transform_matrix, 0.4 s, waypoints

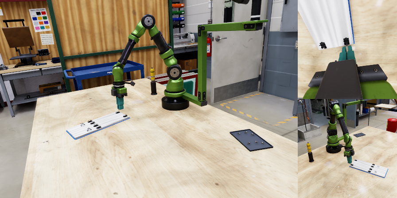R 324 -93 39, 7 2 -100, 25 -97 0, 6. Camera 621 1013 473, -38 -86 -33, -90 43 -8
matrix: 0.967 0.246 0.068 0.324 0.245 -0.969 0.020 -0.093 0.071 -0.002 -0.998 0.039; gripper: 0.006

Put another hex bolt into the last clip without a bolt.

matrix: 0.967 0.247 0.068 0.324 0.246 -0.969 0.018 -0.094 0.070 -0.001 -0.998 0.030; gripper: 0.000
